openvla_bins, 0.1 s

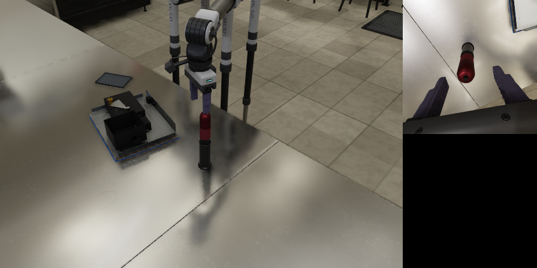R -4 -95 1035, 0 77 64, -46 -57 68, 70. Base. Camera 856, 0 -77 -64

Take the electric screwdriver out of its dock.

131 128 127 128 128 129 162 128 128 128
